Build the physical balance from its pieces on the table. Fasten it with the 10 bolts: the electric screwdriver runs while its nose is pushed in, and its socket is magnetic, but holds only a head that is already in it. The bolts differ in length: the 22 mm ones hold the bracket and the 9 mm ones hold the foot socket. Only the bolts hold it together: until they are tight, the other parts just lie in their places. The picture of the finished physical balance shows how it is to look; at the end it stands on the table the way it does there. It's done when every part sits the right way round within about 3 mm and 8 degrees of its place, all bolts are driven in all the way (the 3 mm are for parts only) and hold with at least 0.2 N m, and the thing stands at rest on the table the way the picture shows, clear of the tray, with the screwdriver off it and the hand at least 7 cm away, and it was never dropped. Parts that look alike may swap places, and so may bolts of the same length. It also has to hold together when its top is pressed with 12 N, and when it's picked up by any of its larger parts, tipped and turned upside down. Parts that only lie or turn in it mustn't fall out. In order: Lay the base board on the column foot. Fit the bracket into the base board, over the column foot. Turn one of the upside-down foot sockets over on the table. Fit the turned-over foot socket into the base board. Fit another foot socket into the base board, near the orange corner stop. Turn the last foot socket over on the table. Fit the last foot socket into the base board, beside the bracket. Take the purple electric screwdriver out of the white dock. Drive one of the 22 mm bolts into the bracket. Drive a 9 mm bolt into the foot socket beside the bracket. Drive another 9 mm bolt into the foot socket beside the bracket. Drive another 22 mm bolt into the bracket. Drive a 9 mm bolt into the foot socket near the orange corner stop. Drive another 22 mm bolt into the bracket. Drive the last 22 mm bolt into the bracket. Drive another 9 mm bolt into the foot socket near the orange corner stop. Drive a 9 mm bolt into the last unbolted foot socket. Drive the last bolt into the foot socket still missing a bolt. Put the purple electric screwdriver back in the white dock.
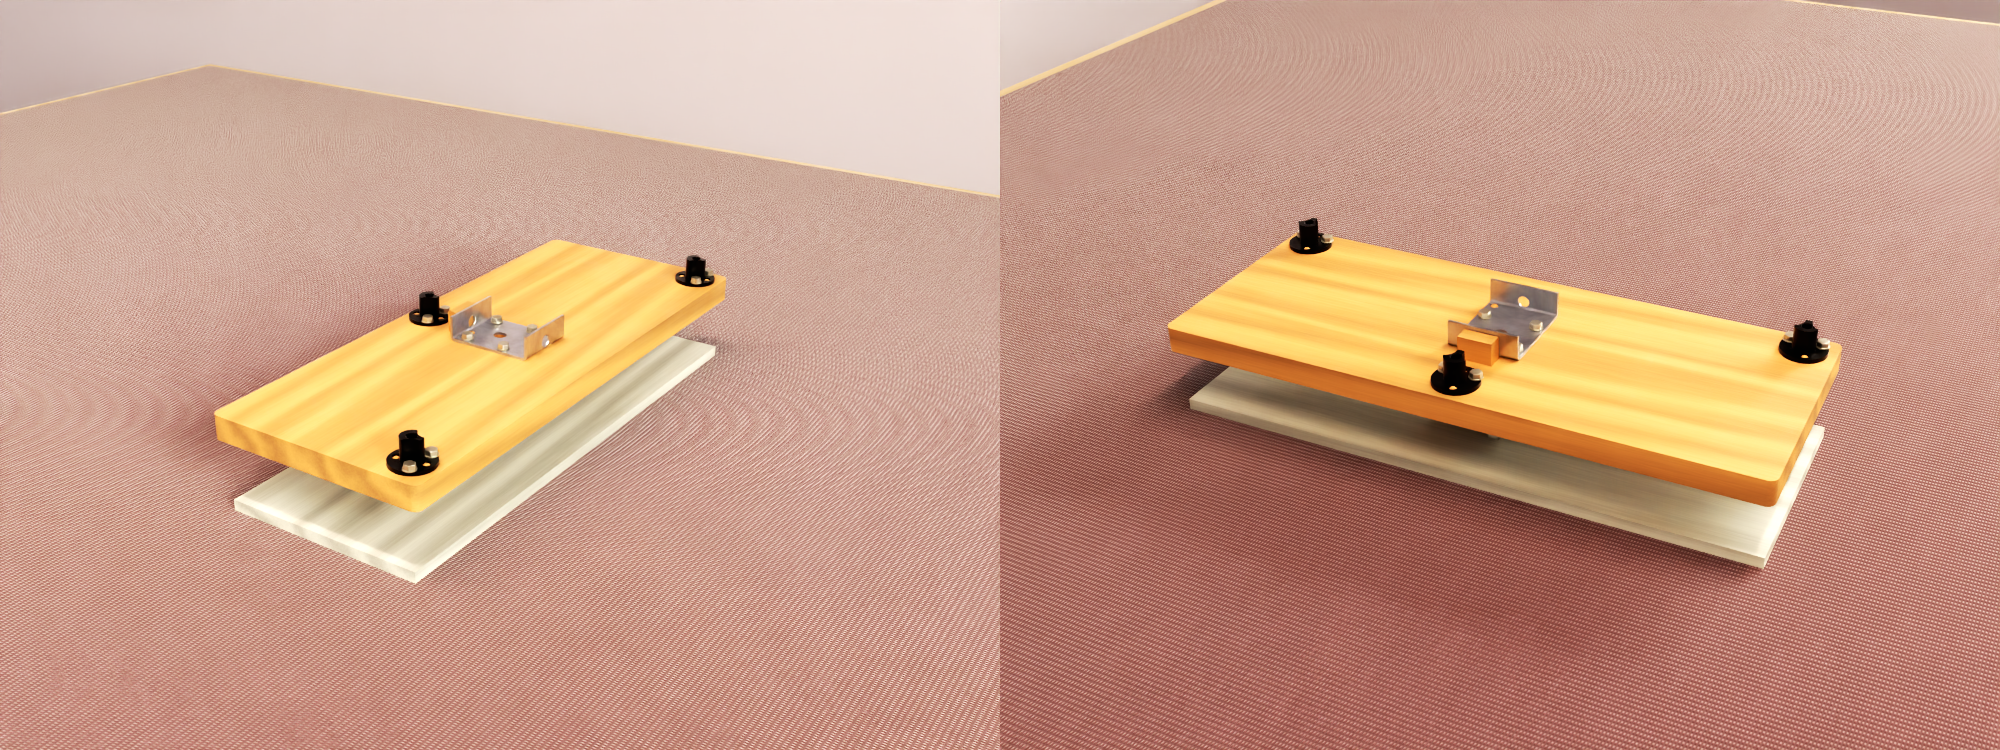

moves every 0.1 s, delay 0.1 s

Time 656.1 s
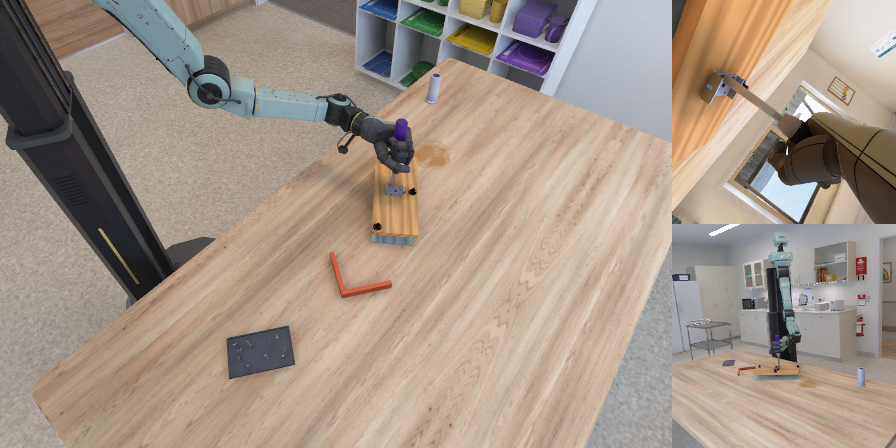C551 R543686446523504403597504524000t544575624i527549578m507548578r487545571e422645477

Ri502507492
hold
hold
Ri501507492
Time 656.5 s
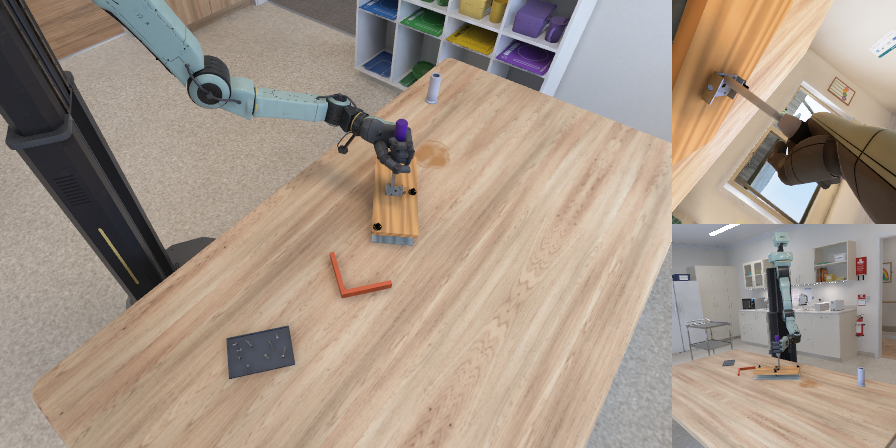C551 R543686446524504403597505524000t544575624i528549578m507548578r487545571e422645477

hold
R500503500
hold
R499503500
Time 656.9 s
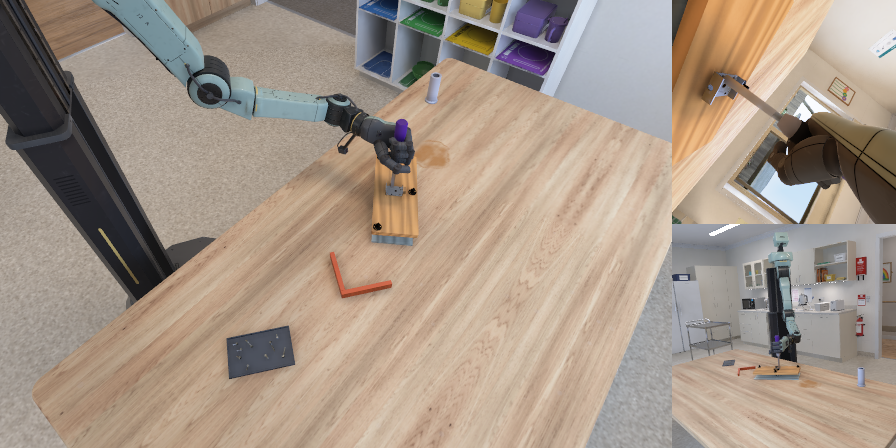C551 R543687446524504403597505524000t544575624i527549578m507548578r487545571e423645477

Ri500507492
hold
hold
hold
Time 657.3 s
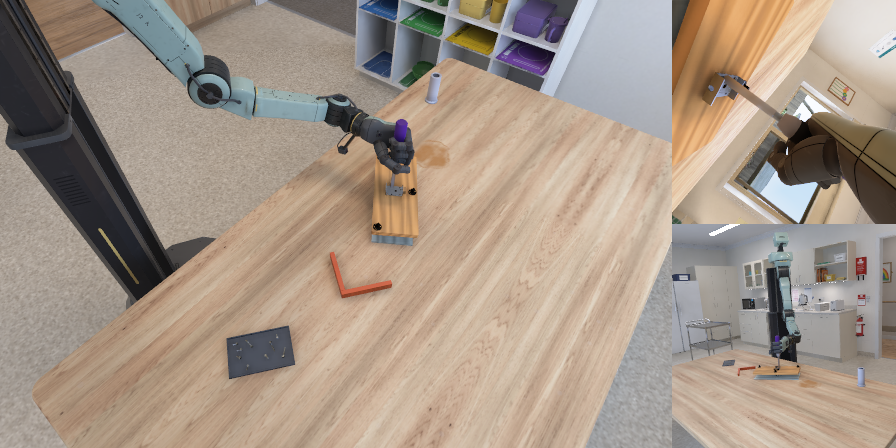C551 R543687446524504403597505524000t544575624i527549578m507548578r487545571e423645477

Rr499507494
hold
hold
hold
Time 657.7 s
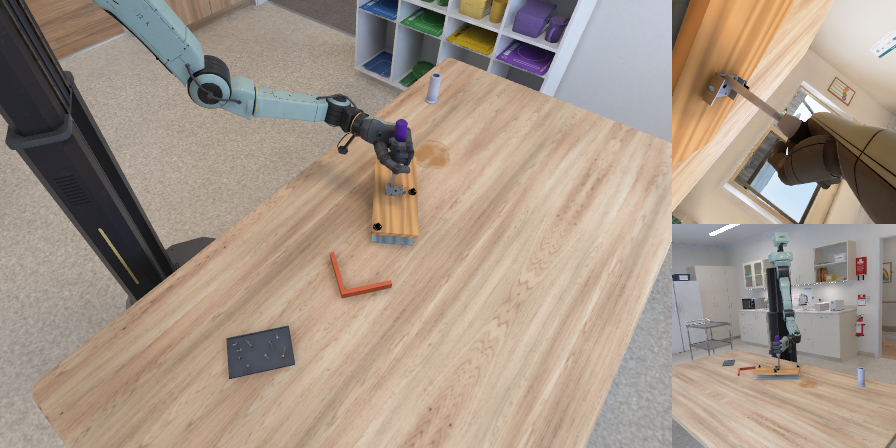C551 R543687446523504403597505524000t544575624i527549578m507548578r487545571e423645477

Ri501507492
hold
hold
hold
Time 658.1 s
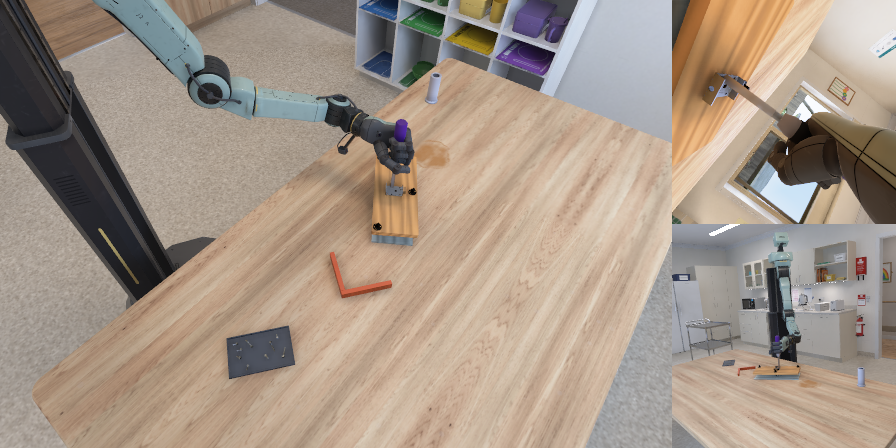C551 R543687446524504403597505524000t544575624i527549578m507548578r487545571e423645477

hold
hold
R500503499
hold
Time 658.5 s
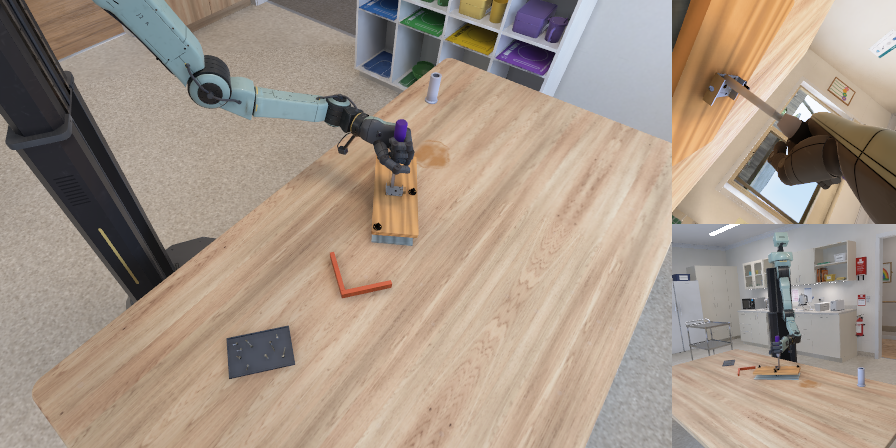C551 R543687446524504403597505524000t544575624i527549578m507548578r487545571e423645477

hold
hold
hold
hold
